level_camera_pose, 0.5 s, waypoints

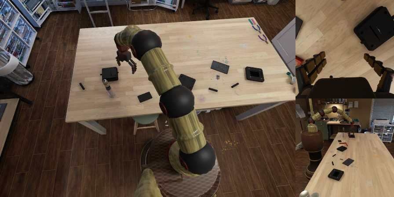R -165 873 664, -1 100 -4, -87 1 49, 129. Base. Camera 957, 0 91 42, 100 0 0
R459718416499600496413501549129 B500500500

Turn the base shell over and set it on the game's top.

R454718426501600500401501489129
